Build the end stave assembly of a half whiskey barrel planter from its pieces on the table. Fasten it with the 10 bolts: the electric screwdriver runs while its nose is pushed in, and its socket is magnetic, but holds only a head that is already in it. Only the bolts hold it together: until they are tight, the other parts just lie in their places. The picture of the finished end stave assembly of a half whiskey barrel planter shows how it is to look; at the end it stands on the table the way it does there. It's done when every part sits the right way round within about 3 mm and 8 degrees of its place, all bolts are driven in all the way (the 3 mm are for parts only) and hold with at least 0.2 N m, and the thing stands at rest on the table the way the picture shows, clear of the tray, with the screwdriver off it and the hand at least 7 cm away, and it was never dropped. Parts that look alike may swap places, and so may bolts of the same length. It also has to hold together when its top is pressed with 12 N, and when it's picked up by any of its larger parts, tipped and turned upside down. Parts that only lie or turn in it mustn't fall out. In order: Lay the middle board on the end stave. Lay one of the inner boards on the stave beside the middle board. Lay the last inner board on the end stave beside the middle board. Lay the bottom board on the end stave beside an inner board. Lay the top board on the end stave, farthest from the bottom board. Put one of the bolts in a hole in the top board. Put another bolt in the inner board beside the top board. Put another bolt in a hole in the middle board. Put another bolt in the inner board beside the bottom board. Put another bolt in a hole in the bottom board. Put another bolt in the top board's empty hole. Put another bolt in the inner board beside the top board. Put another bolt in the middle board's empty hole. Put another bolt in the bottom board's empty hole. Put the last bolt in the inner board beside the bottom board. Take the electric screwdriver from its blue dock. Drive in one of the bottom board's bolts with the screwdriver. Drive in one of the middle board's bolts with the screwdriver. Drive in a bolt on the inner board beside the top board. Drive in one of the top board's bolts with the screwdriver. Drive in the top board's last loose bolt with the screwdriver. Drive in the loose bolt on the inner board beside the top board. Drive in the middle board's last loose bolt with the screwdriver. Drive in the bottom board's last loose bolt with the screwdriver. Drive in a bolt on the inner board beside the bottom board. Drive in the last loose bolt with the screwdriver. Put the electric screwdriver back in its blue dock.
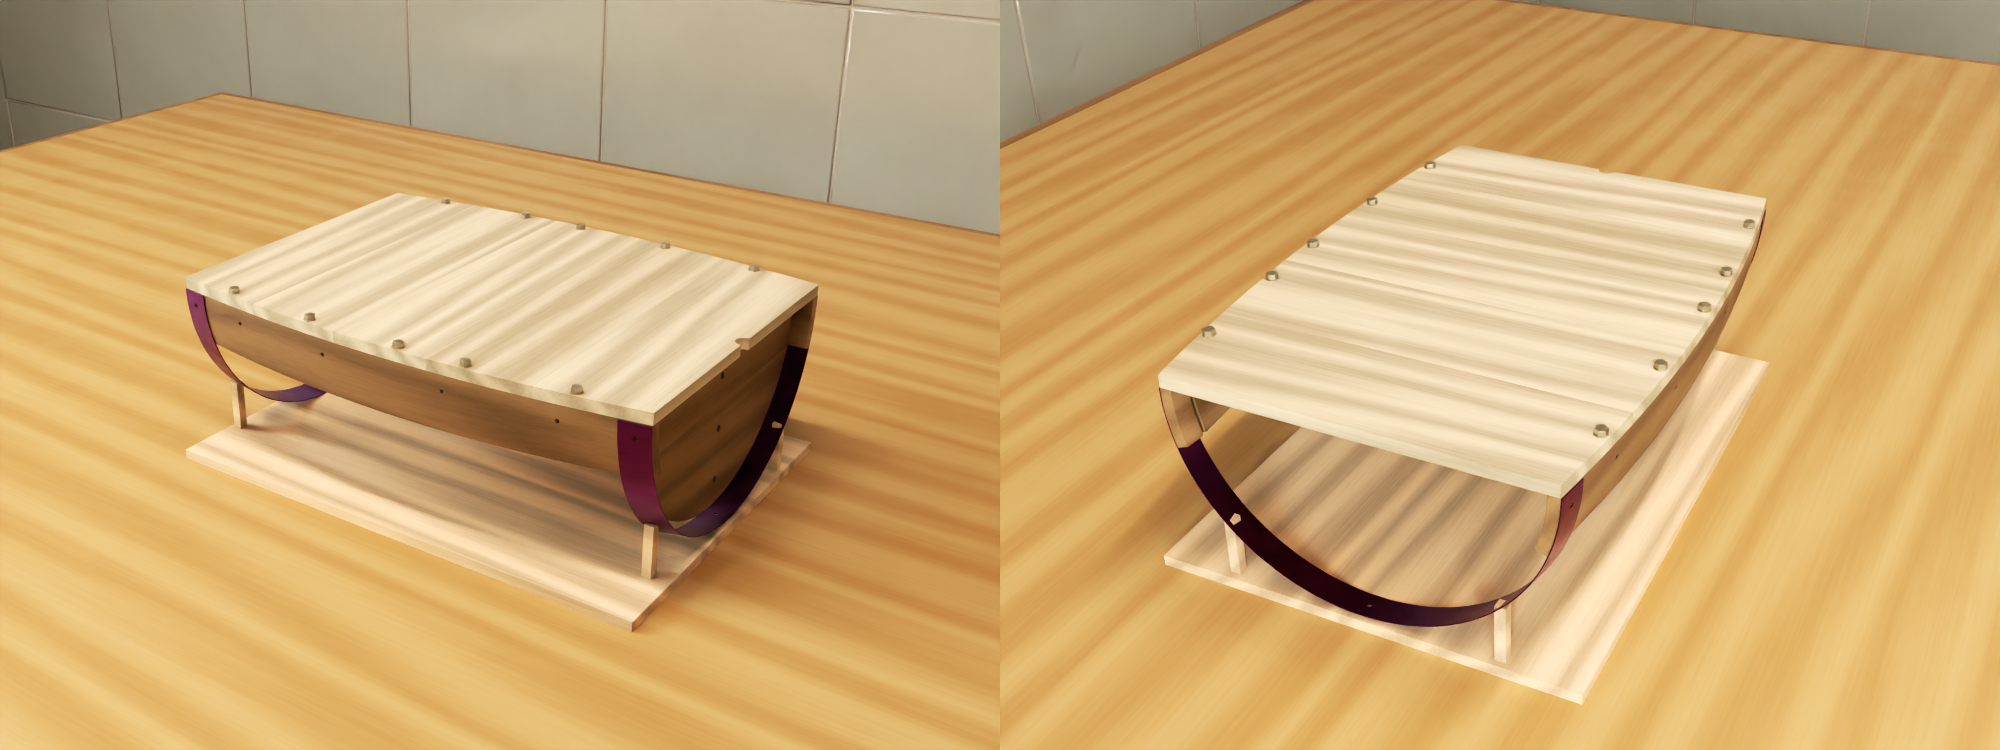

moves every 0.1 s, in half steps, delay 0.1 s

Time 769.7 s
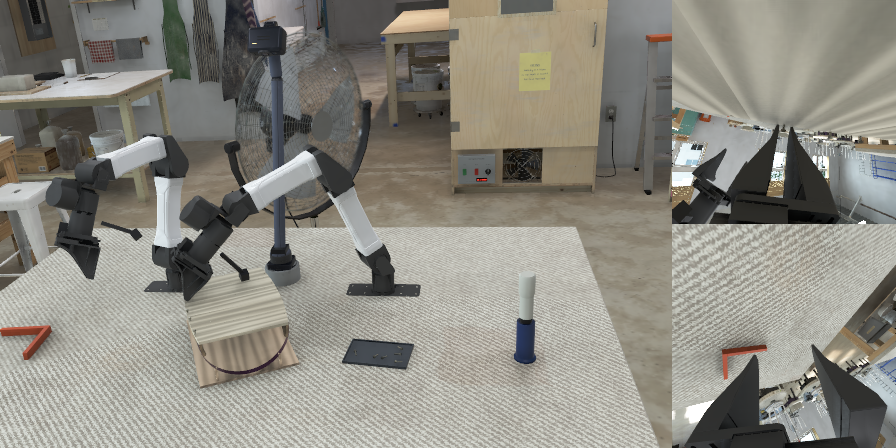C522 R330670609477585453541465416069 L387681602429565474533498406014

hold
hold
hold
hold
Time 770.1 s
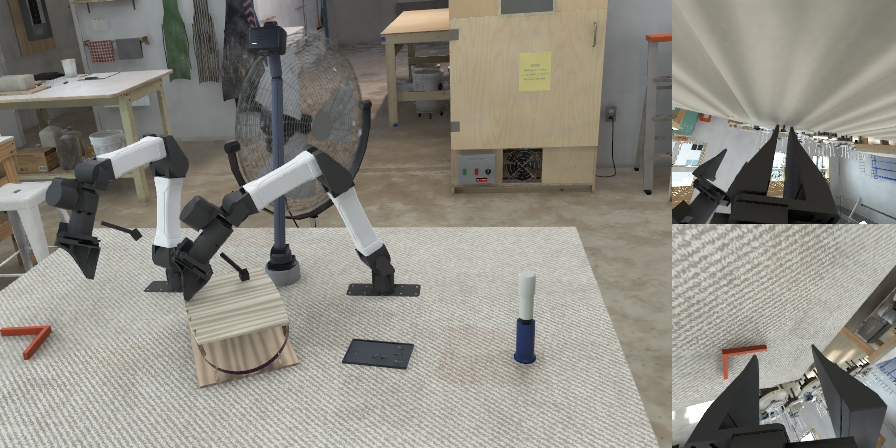C522 R330670609477585453541465416069 L387681602429565474533498406014

hold
hold
hold
hold
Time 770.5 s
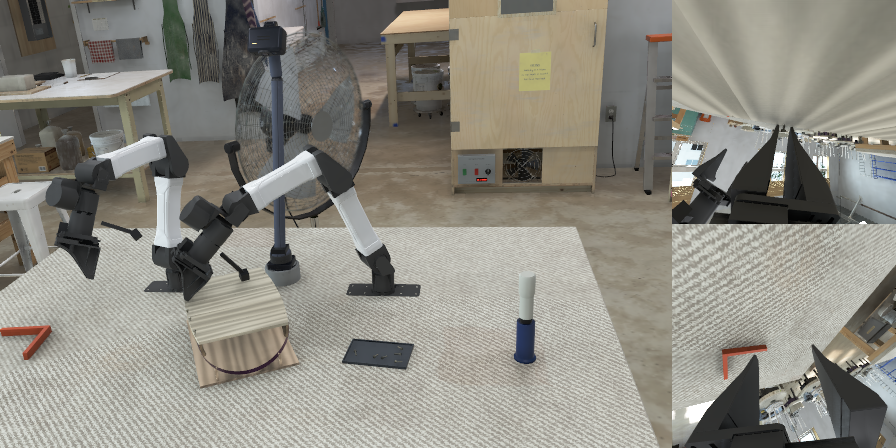C522 R330670609477585453541465416069 L387681602429565474533498406014

hold
hold
hold
hold
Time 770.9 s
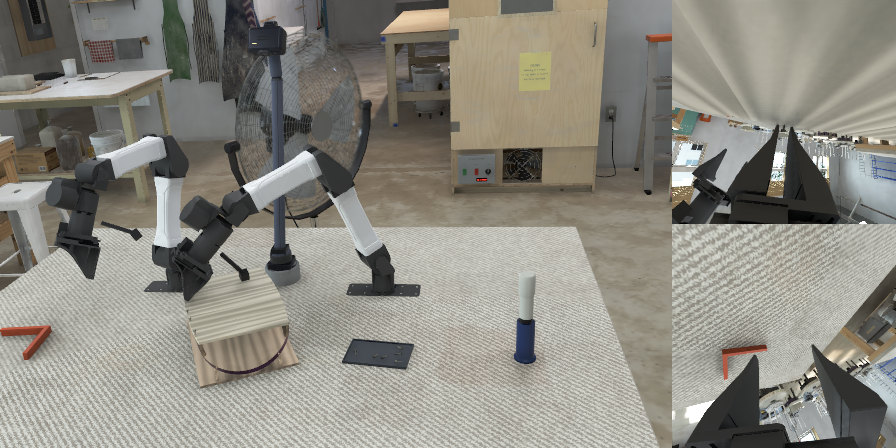C522 R330670609477585453541465416069 L387681602429565474533498406014

hold
hold
hold
hold
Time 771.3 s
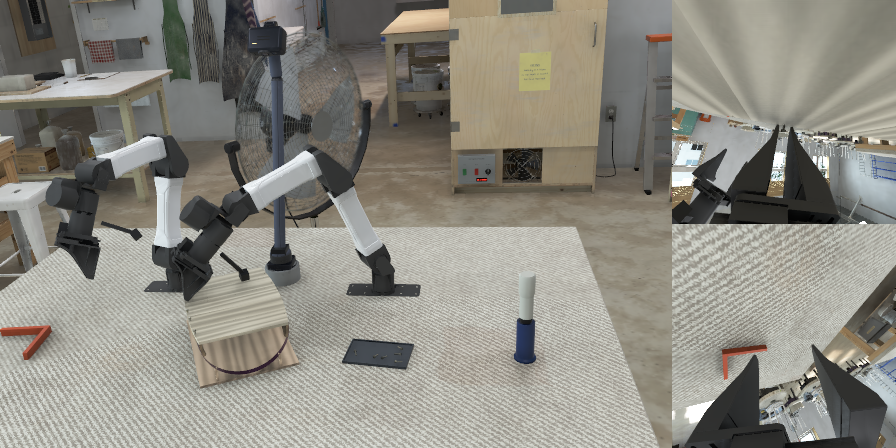C522 R330670609477585453541465416069 L387681602429565474533498406014

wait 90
L505500502
L511496503501500497500
L515488503499498498500
L519472497
L525462487501494502500
L540468469505488497500
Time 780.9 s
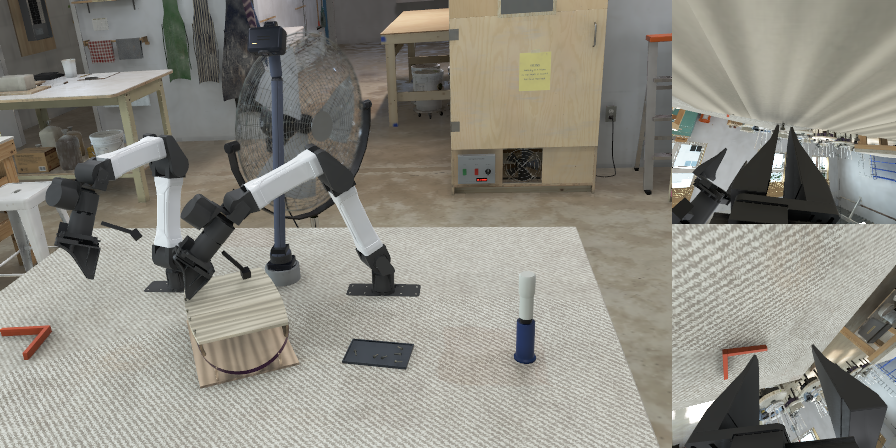C522 R330670609477585453541465416069 L389679602430566473534497406014

L564478445510478493500
L588488427512470489500
L603496421516464487500
L615498422518462488500
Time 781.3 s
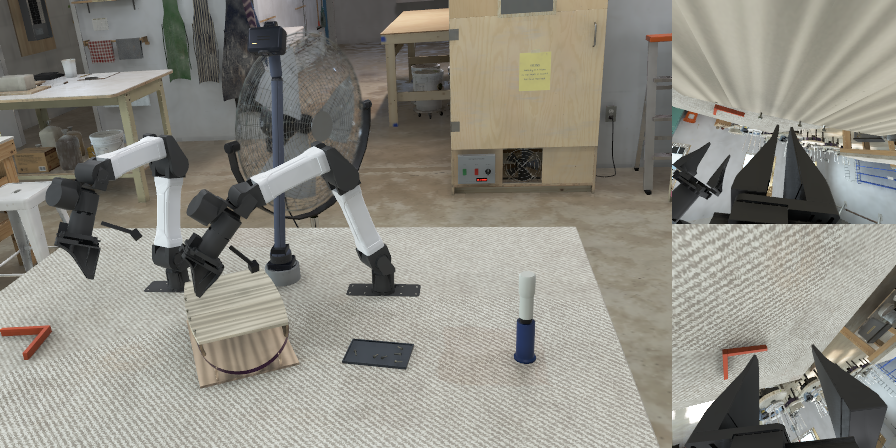C522 R330670609477585453541465416069 L400677593437571468546500411014

L621498425520460487500
L626494434520458487500
L631492443523456488500
L637490455523454488500
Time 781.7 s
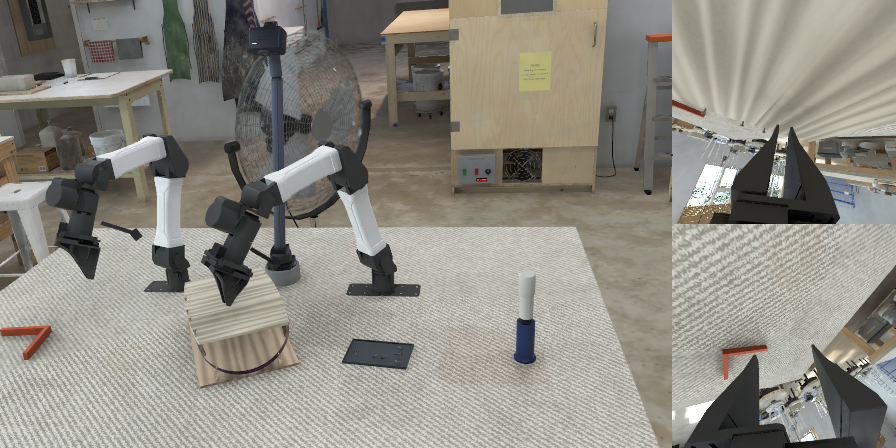C522 R330670609477585453541465416069 L421677580452580464566505425014

L642488464524454489500
L642486473524454489500
L640486481524452489500
L638492491527450490500
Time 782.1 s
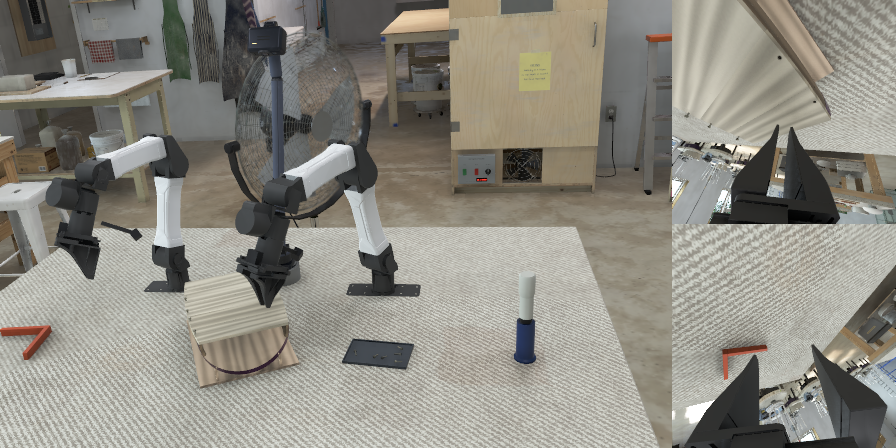C522 R330670609477585453541465416069 L445677574469588465584509447014

L639508495529448491500
L636534490533446489500
L632556488535444490500
L629568490536444492500
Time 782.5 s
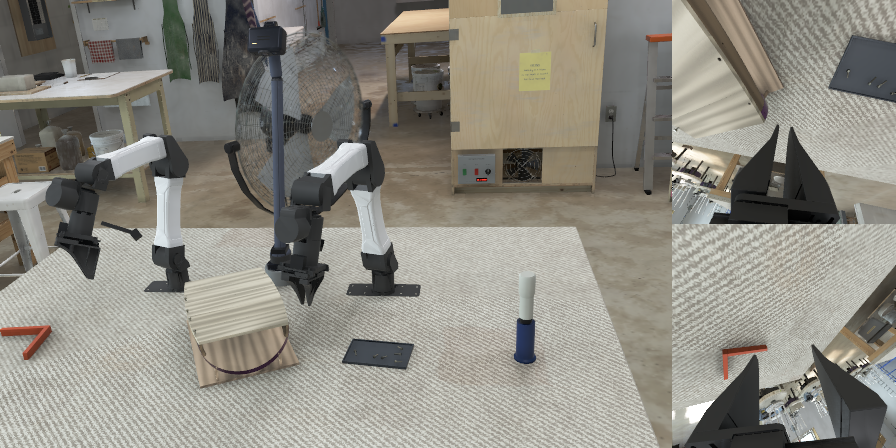C522 R330670609477585453541465416069 L469680571484595474597509477014

L627572495537442493500
L627568504536440494500
L626566514537440496500
L623564525536438499500
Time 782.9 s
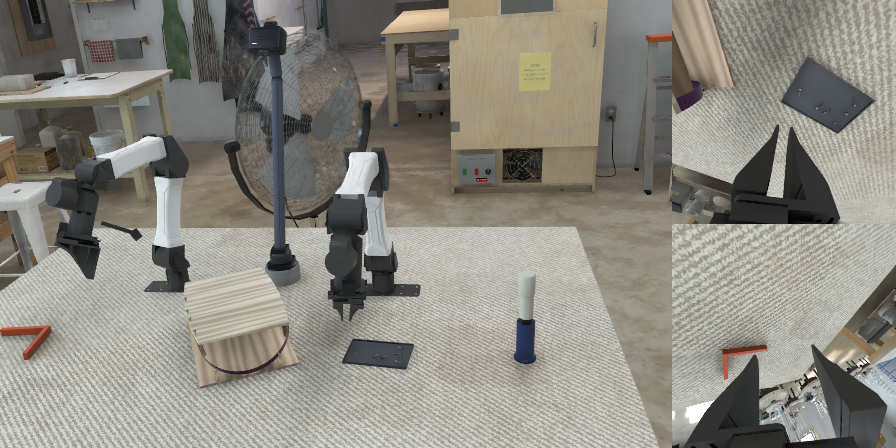C522 R330670609477585453541465416069 L491691570495599490599506512014

L615562531536440499500
L599556535532446501500
L581548531526454502500
L559540525519466501500
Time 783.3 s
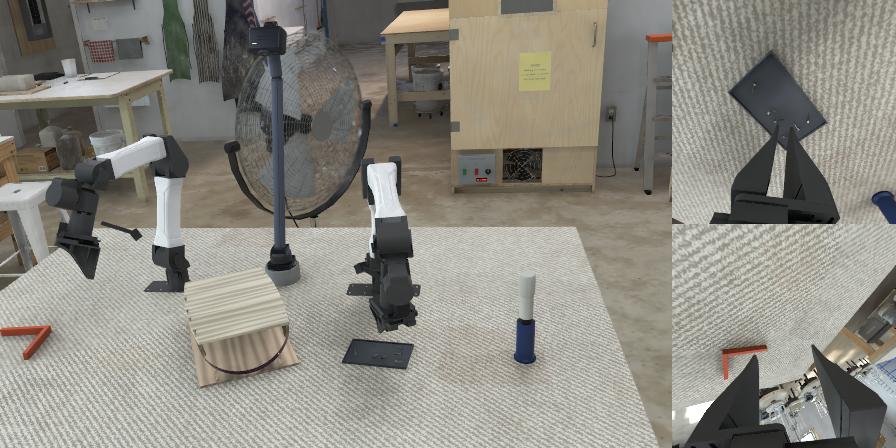C522 R330670609477585453541465416069 L510701574496600508589500545014

L538534516513476502500
L521532509
L510532506
L503532505503496501500
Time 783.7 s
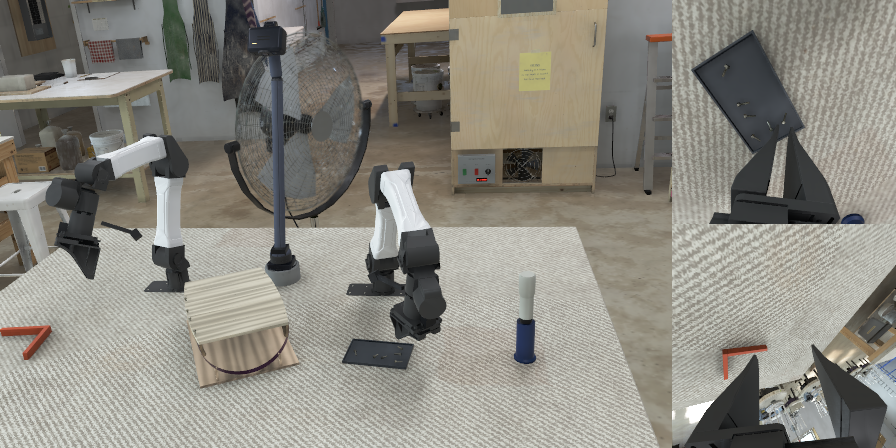C522 R330670609477585453541465416069 L516706576494599513583497556014

L499528503
hold
hold
hold
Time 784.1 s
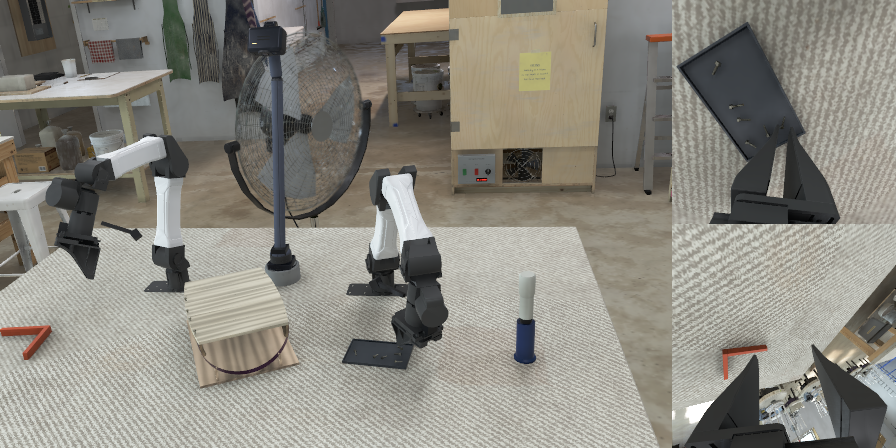C522 R330670609477585453541465416069 L517710577494599514582497557014

hold
hold
hold
hold
hold
hold
hold
hold
hold
hold
hold
hold
hold
hold
R500502504
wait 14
L496508497500508500500
L493512492499520498500
L495516496501522497500
